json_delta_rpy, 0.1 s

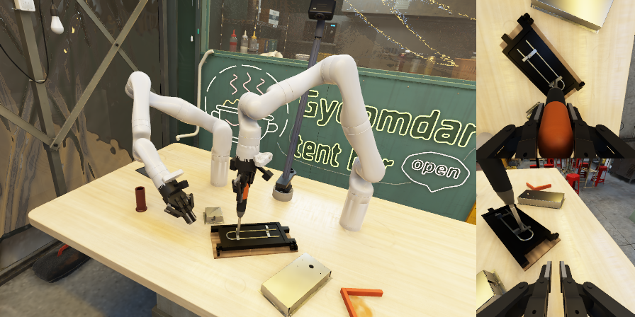R 492 -216 863, 13 79 -60, 99 -17 0, 12. L 415 -49 980, 2 -1 -100, 100 -8 2, 35. Camera 1173 251 1484, -83 -36 -42, -43 90 8

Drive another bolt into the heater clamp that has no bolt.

{"left": {"position": {"x": -0.1, "y": 0.2, "z": 2.8}, "grip": 0.30}}
